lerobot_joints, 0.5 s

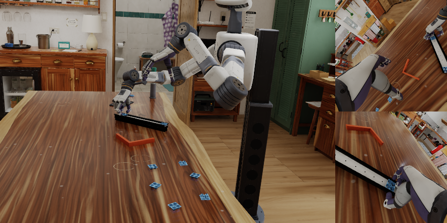R joints 52 11 -56 70 65 -64 -22, 590 49 35, -10 5 -99, 41 91 0, 26, tips 16 19 106, 17 76 107, 6 44 74, -10 41 65, -22 39 58. L joints 5 71 30 139 76 -99 38, 381 356 306, 0 0 -100, -100 0 0, 96, tips 15 12 123, 21 -106 124, 4 -106 125, -13 -107 122, -28 -104 102. Torso joints 664. Base. Camera 229 1787 574, 7 -96 -28, -99 -9 5
{"right_j1.pos": 51.8, "right_j2.pos": 11.2, "right_j3.pos": -56.2, "right_j4.pos": 70.0, "right_j5.pos": 65.3, "right_j6.pos": -63.7, "right_j7.pos": -22.4, "right_grip.pos": 27, "right_thumb_x.pos": 16.3, "right_thumb_y.pos": 18.7, "right_thumb_z.pos": 106.5, "right_index_x.pos": 16.7, "right_index_y.pos": 75.5, "right_index_z.pos": 107.4, "right_middle_x.pos": 6.4, "right_middle_y.pos": 43.7, "right_middle_z.pos": 73.7, "right_ring_x.pos": -9.9, "right_ring_y.pos": 41.1, "right_ring_z.pos": 65.2, "right_little_x.pos": -21.6, "right_little_y.pos": 39.0, "right_little_z.pos": 58.0, "left_j1.pos": 4.8, "left_j2.pos": 71.1, "left_j3.pos": 29.6, "left_j4.pos": 138.9, "left_j5.pos": 76.4, "left_j6.pos": -99.4, "left_j7.pos": 37.9, "left_grip.pos": 100, "left_thumb_x.pos": 15.0, "left_thumb_y.pos": 12.0, "left_thumb_z.pos": 123.1, "left_index_x.pos": 21.1, "left_index_y.pos": -105.7, "left_index_z.pos": 124.2, "left_middle_x.pos": 4.0, "left_middle_y.pos": -106.2, "left_middle_z.pos": 125.3, "left_ring_x.pos": -12.6, "left_ring_y.pos": -106.9, "left_ring_z.pos": 121.5, "left_little_x.pos": -28.2, "left_little_y.pos": -104.4, "left_little_z.pos": 102.2, "t1.pos": 664.4, "forward.pos": 0.0, "left.pos": 0.0, "turn_left.pos": 0.0}

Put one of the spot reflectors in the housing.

{"right_j1.pos": 52.4, "right_j2.pos": 11.5, "right_j3.pos": -55.9, "right_j4.pos": 70.9, "right_j5.pos": 65.5, "right_j6.pos": -64.7, "right_j7.pos": -21.6, "right_grip.pos": 28, "right_thumb_x.pos": 16.4, "right_thumb_y.pos": 19.1, "right_thumb_z.pos": 106.4, "right_index_x.pos": 16.7, "right_index_y.pos": 75.8, "right_index_z.pos": 107.4, "right_middle_x.pos": 6.4, "right_middle_y.pos": 43.9, "right_middle_z.pos": 73.2, "right_ring_x.pos": -9.9, "right_ring_y.pos": 41.0, "right_ring_z.pos": 65.8, "right_little_x.pos": -21.0, "right_little_y.pos": 39.0, "right_little_z.pos": 59.8, "left_j1.pos": 4.8, "left_j2.pos": 71.0, "left_j3.pos": 29.6, "left_j4.pos": 138.9, "left_j5.pos": 76.4, "left_j6.pos": -99.4, "left_j7.pos": 37.9, "left_grip.pos": 100, "left_thumb_x.pos": 15.0, "left_thumb_y.pos": 12.0, "left_thumb_z.pos": 123.1, "left_index_x.pos": 21.1, "left_index_y.pos": -105.7, "left_index_z.pos": 124.2, "left_middle_x.pos": 4.0, "left_middle_y.pos": -106.2, "left_middle_z.pos": 125.3, "left_ring_x.pos": -12.6, "left_ring_y.pos": -106.9, "left_ring_z.pos": 121.5, "left_little_x.pos": -28.2, "left_little_y.pos": -104.4, "left_little_z.pos": 102.2, "t1.pos": 664.4, "forward.pos": -0.1, "left.pos": 0.2, "turn_left.pos": 0.0}
